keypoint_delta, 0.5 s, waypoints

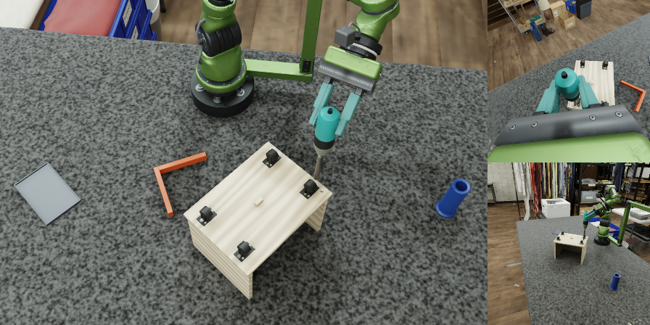R 135 728 529, -38 57 -73, -88 0 47, 37. Camera 1108, -1 85 53, 100 1 0

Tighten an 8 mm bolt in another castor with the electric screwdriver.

R522534517481482496498478487
